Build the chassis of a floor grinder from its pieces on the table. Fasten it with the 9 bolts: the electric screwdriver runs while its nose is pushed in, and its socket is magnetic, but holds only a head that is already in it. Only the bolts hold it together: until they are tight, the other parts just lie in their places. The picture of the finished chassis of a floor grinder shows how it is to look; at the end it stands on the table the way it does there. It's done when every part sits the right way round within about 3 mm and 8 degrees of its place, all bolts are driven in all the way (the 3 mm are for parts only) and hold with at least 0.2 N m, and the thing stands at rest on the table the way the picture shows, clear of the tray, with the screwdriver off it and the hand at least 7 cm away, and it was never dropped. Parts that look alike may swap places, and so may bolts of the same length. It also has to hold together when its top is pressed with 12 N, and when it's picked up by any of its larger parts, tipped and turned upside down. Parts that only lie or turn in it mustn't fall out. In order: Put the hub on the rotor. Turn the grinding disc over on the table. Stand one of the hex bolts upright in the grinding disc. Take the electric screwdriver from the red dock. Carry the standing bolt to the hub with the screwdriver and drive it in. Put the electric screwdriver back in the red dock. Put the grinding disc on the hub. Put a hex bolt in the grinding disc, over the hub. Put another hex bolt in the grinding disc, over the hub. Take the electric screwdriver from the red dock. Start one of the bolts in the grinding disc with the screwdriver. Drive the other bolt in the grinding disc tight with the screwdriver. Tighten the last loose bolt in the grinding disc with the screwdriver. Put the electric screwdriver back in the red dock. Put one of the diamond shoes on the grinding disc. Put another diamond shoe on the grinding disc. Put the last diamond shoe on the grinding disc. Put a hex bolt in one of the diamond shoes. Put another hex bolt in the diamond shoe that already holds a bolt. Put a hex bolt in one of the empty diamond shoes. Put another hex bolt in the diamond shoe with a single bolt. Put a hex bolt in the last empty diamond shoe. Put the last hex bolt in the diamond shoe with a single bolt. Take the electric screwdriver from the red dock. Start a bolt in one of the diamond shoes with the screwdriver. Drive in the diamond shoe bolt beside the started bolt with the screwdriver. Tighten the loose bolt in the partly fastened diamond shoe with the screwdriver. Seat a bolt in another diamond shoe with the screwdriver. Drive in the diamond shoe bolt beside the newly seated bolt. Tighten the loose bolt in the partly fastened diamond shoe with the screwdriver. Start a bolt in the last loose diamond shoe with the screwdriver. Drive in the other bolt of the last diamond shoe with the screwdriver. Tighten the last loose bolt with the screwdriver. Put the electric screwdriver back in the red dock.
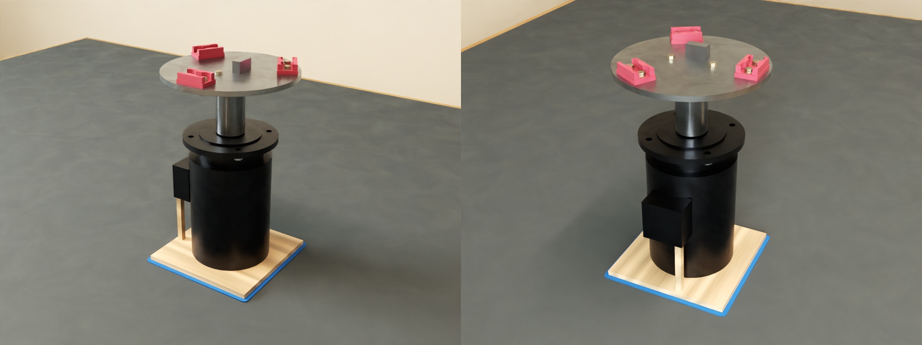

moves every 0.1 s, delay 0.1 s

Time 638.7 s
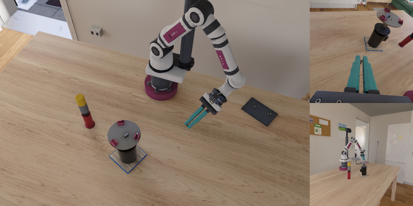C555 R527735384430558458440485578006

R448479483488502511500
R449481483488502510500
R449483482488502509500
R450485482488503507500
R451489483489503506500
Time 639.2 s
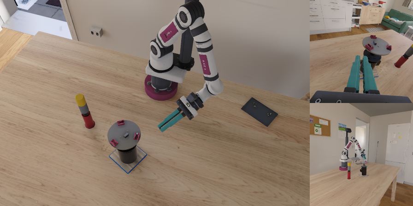C555 R503726375421538451445491583006

R458495487491503505500
R466500491493503503500
R480507494495502501500
R492511497
R498509499
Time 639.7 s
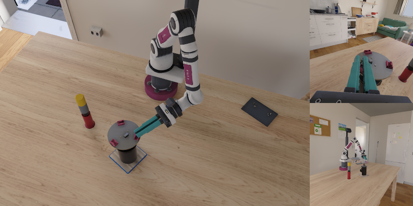C555 R483724369417526451449501586006

hold
hold
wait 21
R500501500
R501502500500500501500
R501502500
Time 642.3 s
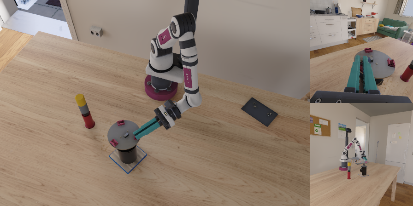C555 R483727368417526451449501586006

R500502500
R500502500
R500502500
R500502500
hold
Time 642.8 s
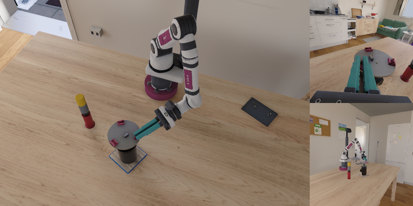C555 R483727368416525451450501586006

hold
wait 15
R500501500
R499500500
R499499501
hold
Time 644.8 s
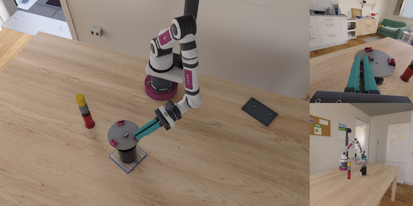C555 R483727368417525451449501586006

hold
R500501500
hold
R500502500
hold
